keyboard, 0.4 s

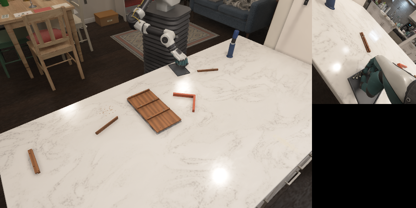R 169 832 1313, 4 100 -3, 83 -5 -55, 0, tips 17 36 106, 18 58 108, 7 43 74, -10 41 66, -22 39 59. Base. Camera 832, -1 67 74, 100 1 0

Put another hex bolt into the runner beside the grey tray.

> d1 f2 x1 thumb 0 2 0 index 0 -2 0
